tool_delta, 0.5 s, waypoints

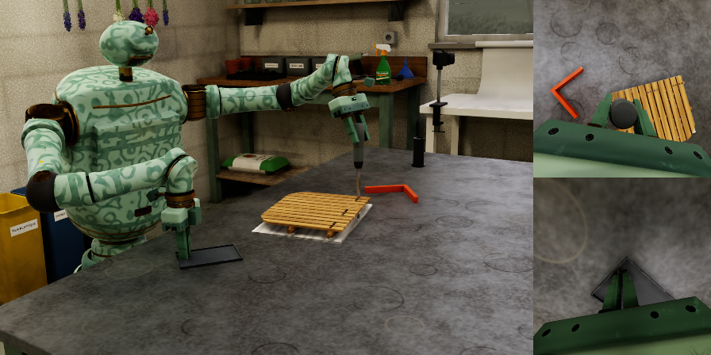R -216 539 1316, 0 100 0, 32 0 95, 5. L 248 344 1636, 27 90 -33, -77 0 -64, 34. Base. Camera 1314, -1 26 96, 100 4 0

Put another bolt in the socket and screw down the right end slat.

R500500502500500500502 L497500506500499500490
